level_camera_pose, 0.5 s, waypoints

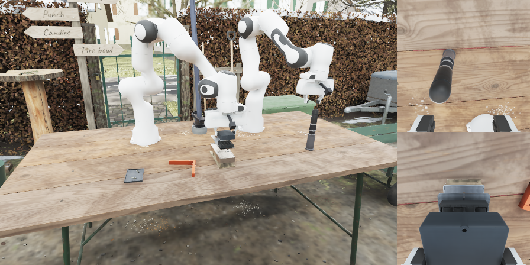R 128 412 1134, 0 100 0, -98 0 -20, 69. L 596 295 1300, -8 100 -2, -96 -8 -26, 60. Camera 575, 0 34 94, 100 0 0
R532603533500600500402500480069 L649574575492600498404492474060

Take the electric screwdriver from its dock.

R532603533500600500402500480064 L657575577500600500401500488060
